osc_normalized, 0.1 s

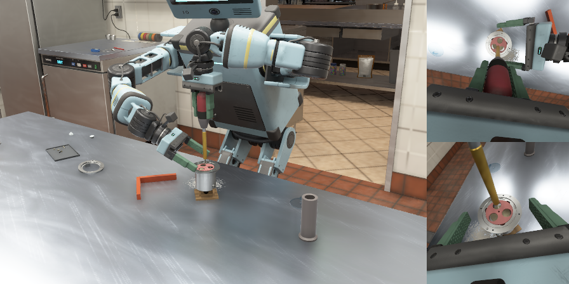R 486 187 117, -31 81 -50, 93 36 -1, 109. L 480 206 265, -1 -1 -100, 2 -100 1, 36. Base. Camera 1439 1007 630, -73 -59 -34, -62 79 -3

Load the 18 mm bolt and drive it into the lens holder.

[-0.004, 0.008, -0.029, 0.000, 0.000, 0.000, -0.98, 0.000, 0.000, 0.000, 0.000, 0.000, 0.000, 0.54, 0.000, 0.000, 0.000]
